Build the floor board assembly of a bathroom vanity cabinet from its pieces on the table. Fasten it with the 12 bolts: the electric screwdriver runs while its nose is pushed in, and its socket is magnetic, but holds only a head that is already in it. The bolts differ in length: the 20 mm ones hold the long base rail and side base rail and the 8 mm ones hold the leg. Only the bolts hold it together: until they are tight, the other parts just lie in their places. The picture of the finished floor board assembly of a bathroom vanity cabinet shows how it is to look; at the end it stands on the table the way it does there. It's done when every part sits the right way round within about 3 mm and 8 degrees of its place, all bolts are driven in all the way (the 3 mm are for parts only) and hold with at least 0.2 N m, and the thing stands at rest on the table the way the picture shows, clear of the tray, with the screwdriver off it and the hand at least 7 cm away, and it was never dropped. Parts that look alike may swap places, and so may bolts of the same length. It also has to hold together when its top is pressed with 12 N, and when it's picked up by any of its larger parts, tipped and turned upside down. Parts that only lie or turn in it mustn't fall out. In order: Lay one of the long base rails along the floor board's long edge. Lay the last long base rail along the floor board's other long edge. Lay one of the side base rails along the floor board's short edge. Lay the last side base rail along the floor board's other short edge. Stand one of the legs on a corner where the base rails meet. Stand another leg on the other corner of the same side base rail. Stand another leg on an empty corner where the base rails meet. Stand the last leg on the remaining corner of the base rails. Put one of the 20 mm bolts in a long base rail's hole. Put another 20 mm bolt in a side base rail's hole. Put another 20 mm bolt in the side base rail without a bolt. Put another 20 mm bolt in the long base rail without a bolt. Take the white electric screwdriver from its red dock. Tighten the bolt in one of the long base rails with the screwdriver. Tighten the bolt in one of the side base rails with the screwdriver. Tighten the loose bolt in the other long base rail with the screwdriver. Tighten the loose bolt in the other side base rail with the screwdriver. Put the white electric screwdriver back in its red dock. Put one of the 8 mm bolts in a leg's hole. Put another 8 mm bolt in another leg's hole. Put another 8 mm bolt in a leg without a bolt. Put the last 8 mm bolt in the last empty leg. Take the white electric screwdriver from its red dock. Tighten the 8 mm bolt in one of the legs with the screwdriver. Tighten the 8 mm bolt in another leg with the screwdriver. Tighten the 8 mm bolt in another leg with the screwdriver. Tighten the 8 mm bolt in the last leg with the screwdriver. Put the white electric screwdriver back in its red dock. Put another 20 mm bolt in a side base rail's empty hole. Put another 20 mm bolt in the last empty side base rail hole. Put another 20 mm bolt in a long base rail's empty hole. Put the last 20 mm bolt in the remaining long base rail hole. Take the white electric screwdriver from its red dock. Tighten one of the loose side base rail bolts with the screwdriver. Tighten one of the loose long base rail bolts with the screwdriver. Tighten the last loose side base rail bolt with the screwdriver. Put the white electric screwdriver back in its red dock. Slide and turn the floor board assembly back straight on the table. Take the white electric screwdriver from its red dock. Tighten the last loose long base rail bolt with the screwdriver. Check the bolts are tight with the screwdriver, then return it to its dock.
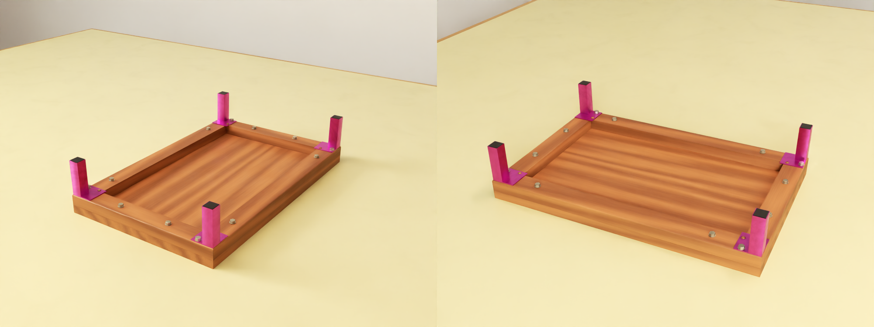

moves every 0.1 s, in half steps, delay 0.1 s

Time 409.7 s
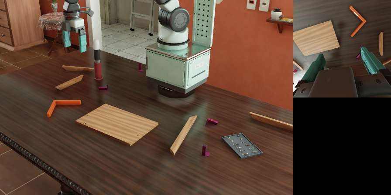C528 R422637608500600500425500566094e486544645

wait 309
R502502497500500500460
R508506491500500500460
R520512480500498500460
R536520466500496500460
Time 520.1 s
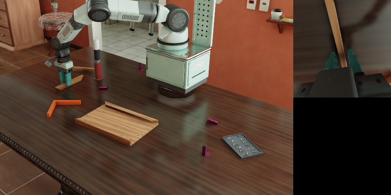C528 R390711677500600500581500441031e445601645

R500500500500500500495
R500498500500500500495
R500500500500500500495
R500500500500500500495
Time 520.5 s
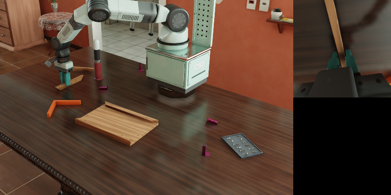C528 R390711677500600500581500441019e445601645

R500500500500500500495
R500500500500500500495
R500500500500500500496
hold
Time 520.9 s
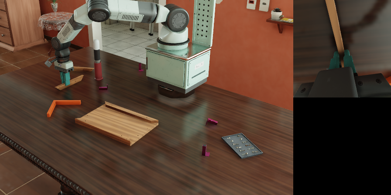C528 R390711677500600500581500441013e445601645

R500500500500500500496
hold
R500500500500500500504
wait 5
R498492499
R498482499
R501468496498502499500
R505460492496504495500
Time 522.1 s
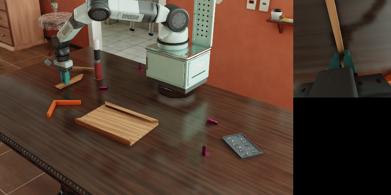C528 R390708677500600500581500441013e445600645

R507464486493510488500
R509472479489514483500
R513488473483518479500
R516498468479520477500
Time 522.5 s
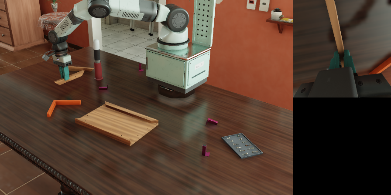C528 R391701673508599494576490436013e446597645

R517504466478522479500
R516504465478524479500
R517504463475524479500
R516504465474524481500
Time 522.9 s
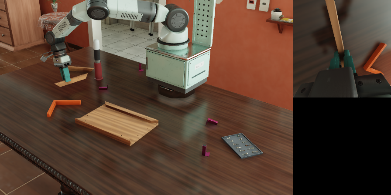C528 R395702666521595476561468428013e444600650

R513502465474522481500
R511502464473522483500
R513502465473522483500
R511502464472524484500
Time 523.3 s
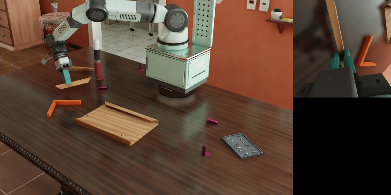C528 R398703659527585455544448427013e442604657

R510502463473522487500
R510504466474522488500
R508510474478518490500
R503516481483512494500
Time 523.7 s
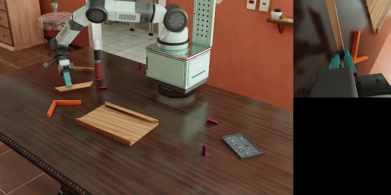C528 R400704652526573436527431433013e441607663

R502522487491508496500
R503526492494504498500
R502524497
R503518499500500500500
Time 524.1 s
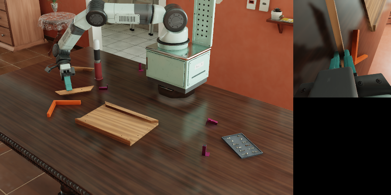C528 R400708650524567430522426437013e440612666

R500510500
R499506502
R499504502
hold
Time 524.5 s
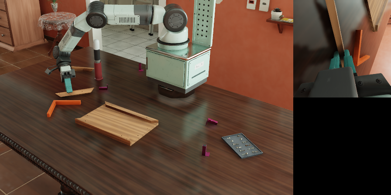C528 R400710650524567430522426436013e440615666

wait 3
R500500500500500500515
R501498498500500500505
R501498498500500500510
R501498498503500502500
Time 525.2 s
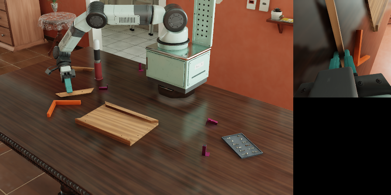C528 R400710650524567430522426436021e440615666

R501498498508500503511
R501496498516500505500
R500500500523500508506
R501500496531500511500e514458435
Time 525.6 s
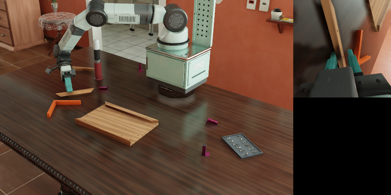C528 R401710649523572434523430432029e440611663

R499502497536500511508
R502502494537500512500
R502504497537500512505
R502506494537500512500
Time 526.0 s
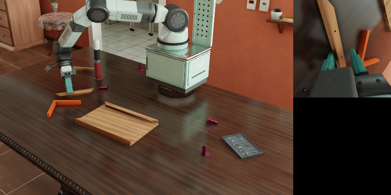C528 R401710649516587453528450418043e443603650

R499508497537500512500
R500512500536500511500
R499510504535500513500
R499508504531500511500
